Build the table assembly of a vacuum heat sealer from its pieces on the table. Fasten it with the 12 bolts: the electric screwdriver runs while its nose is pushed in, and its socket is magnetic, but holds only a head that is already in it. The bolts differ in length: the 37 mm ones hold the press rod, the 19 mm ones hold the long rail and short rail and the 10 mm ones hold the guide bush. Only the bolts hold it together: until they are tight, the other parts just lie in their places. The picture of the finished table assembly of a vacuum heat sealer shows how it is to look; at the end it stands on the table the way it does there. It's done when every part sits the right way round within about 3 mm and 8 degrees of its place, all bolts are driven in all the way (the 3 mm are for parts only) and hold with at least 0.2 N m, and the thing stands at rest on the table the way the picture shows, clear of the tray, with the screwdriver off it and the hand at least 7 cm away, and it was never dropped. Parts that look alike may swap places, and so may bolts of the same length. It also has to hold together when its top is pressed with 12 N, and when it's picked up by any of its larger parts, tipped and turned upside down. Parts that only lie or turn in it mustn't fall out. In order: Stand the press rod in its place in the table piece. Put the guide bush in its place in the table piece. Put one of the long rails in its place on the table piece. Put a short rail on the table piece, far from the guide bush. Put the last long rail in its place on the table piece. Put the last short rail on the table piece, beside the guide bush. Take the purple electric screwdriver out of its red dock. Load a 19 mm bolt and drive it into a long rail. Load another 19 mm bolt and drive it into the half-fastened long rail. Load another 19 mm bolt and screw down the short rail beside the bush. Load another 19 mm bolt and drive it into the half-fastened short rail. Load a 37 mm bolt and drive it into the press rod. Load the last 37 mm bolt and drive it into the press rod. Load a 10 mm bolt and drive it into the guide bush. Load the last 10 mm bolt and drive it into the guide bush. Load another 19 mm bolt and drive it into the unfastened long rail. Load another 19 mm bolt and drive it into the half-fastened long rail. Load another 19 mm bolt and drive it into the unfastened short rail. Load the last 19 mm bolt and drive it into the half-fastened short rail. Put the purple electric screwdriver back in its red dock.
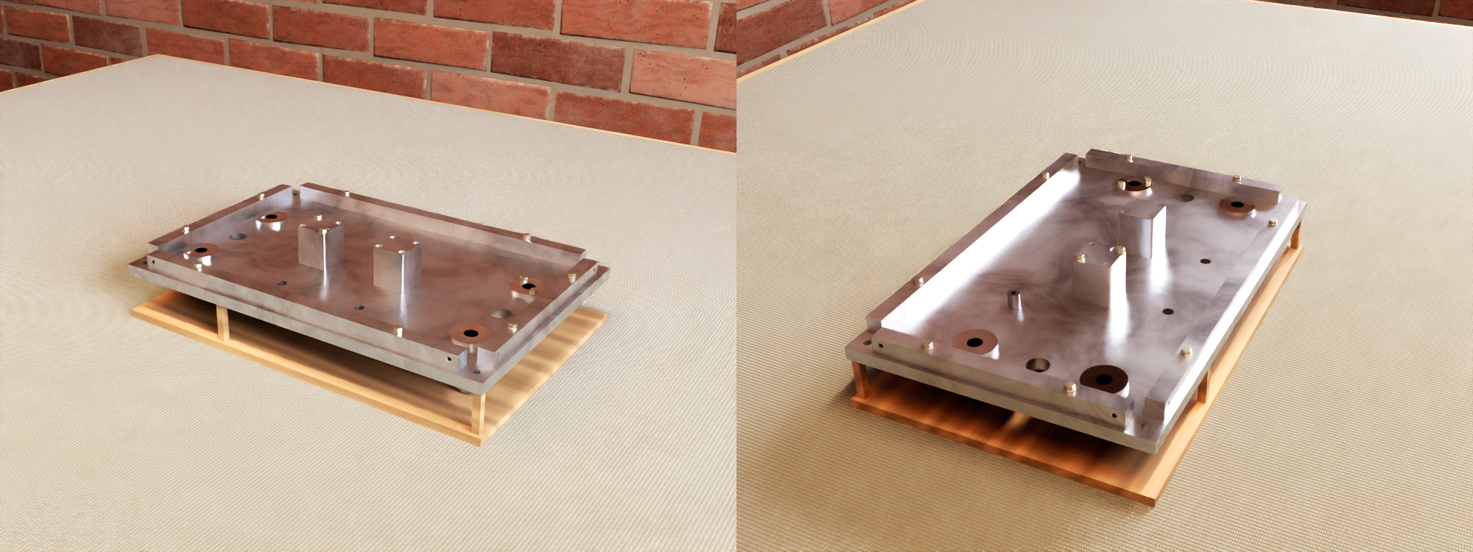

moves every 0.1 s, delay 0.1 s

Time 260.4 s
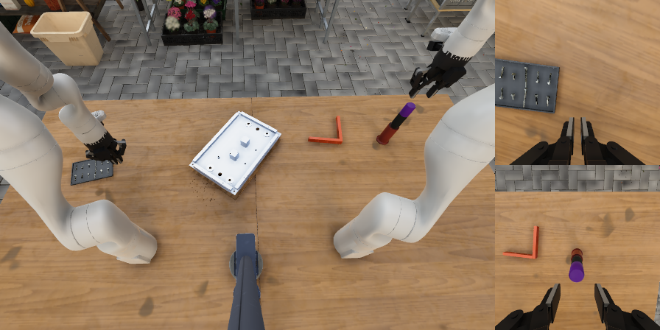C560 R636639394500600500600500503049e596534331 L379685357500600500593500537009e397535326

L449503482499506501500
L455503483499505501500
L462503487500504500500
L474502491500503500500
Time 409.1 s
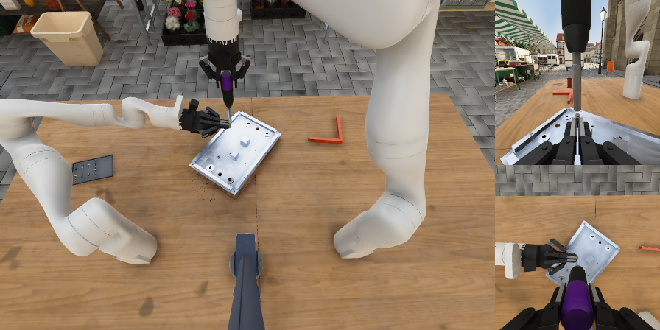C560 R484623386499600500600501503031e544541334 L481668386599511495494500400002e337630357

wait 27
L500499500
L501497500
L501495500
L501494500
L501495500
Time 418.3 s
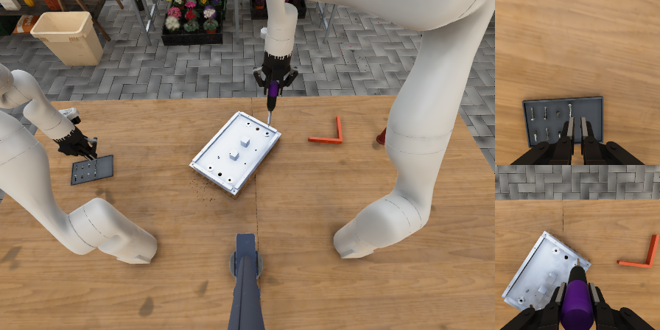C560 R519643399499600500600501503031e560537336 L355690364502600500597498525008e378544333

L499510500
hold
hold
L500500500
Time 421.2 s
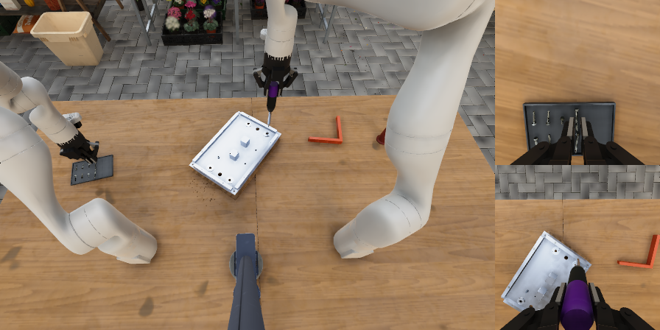C560 R519644399499600500600501503031e560537336 L355694364500600499597500526008e377545335

R500502499
R500503500
R500504500
R500504500
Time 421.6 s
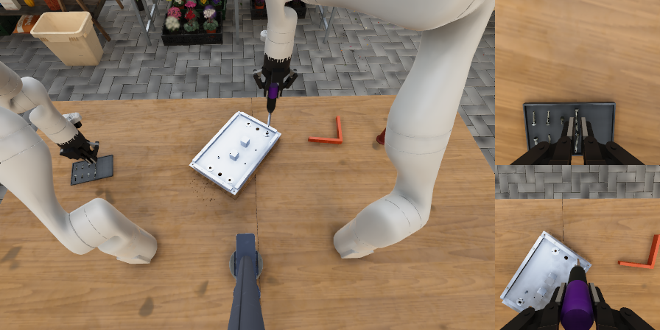C560 R519645399499600500600501503031e560538337 L355694364500600499597500526008e377545335

R500503500
R500501500
R500502500
hold
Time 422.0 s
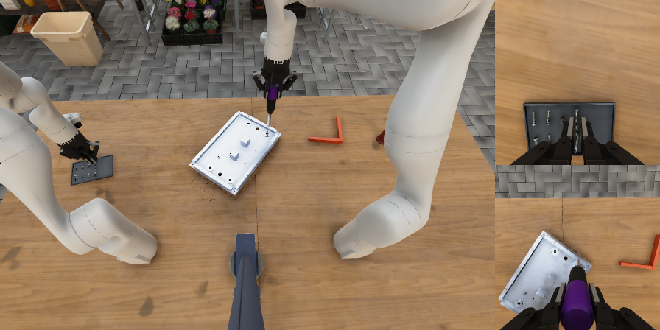C560 R519646399499600500600501503031e559538337 L355694364500600499597500526008e377545335

R500502499
hold
R500499500
hold
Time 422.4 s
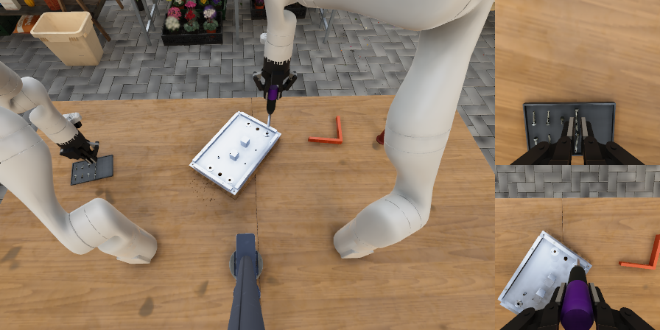C560 R519647399499600501600501503031e559538337 L355694364500600499597500526008e377545335

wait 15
R500501500
R500503500
R500506500
R500507500
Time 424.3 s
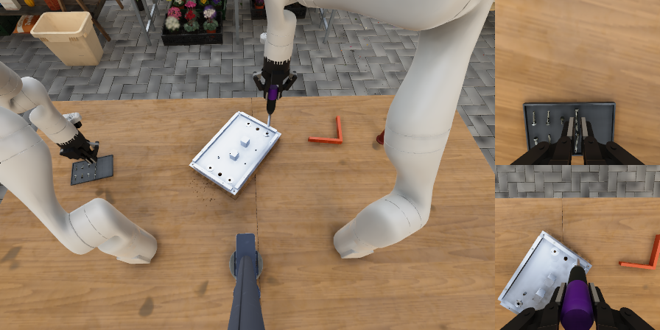C560 R519647399499600500600501503031e559538337 L355694364500600499597500526008e377545335

hold
R500506499
hold
R500506499
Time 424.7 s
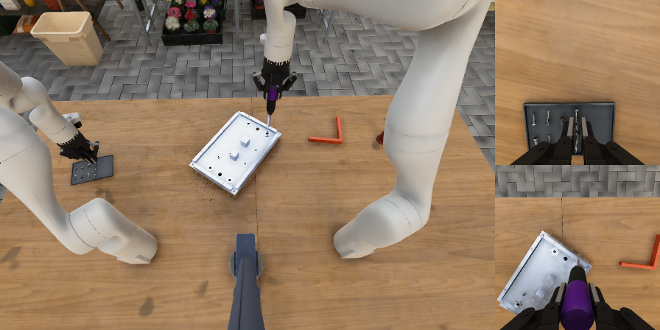C560 R519647399500600500600500503031e559538337 L355694364500600499597500526008e377545335

hold
R501506500
hold
hold
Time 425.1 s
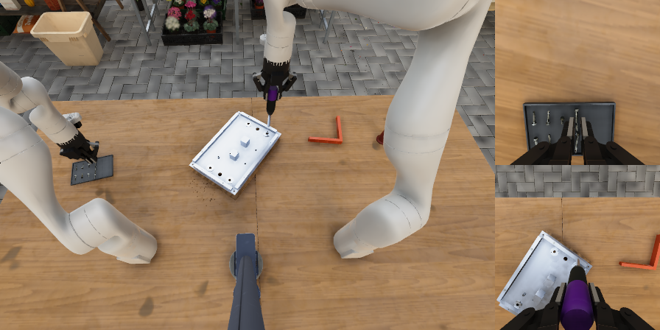C560 R519647399499600500600501503031e559538337 L355694364500600499597500526008e377545335

hold
hold
R500506499
hold
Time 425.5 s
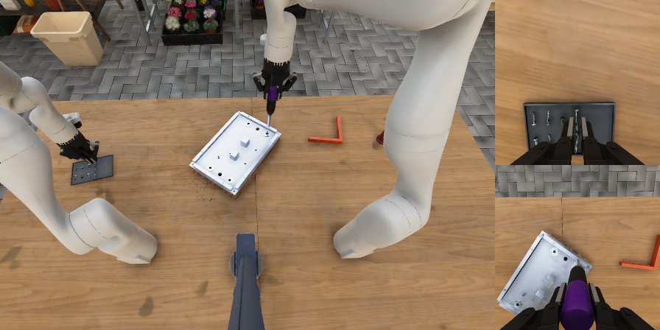C560 R519648399499600500600501503031e559538337 L355694364500600499597500526008e377545335

hold
R500506500
hold
hold
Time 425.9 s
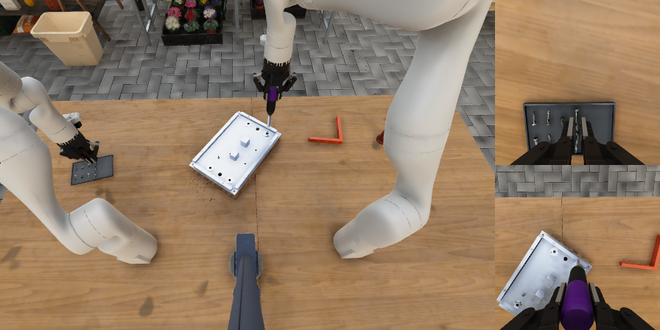C560 R519648399500600500600500503031e559538338 L355694364500600499597500526008e377545335

hold
hold
hold
hold
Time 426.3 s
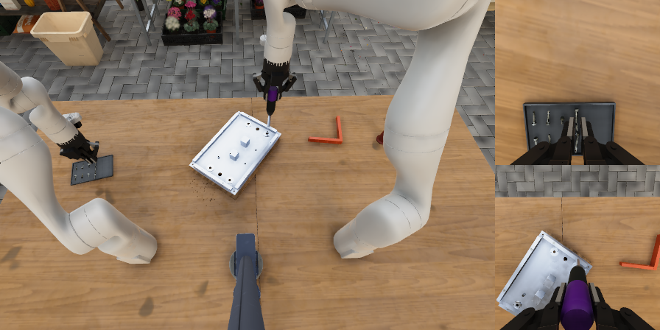C560 R519648399500600500600500503031e559538338 L355694364500600499597500526008e377545335

hold
hold
R500506499
hold
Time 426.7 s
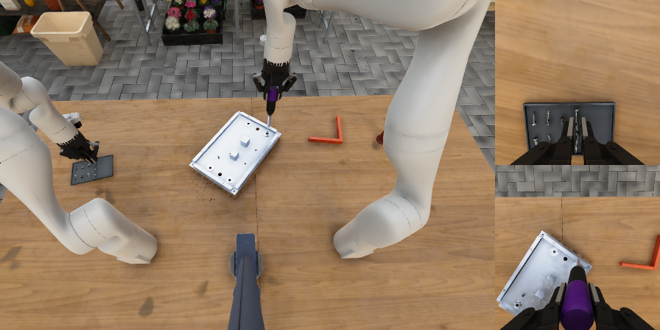C560 R519648399500600500600500503031e559538338 L355694364500600499597500526008e377545335

hold
hold
R500506500
hold
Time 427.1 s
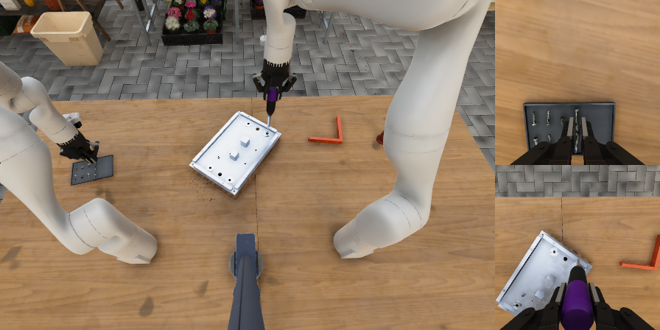C560 R519648399500600501600500503031e559538337 L355694364500600499597500526008e377545335

hold
R501506500
R501507500
hold
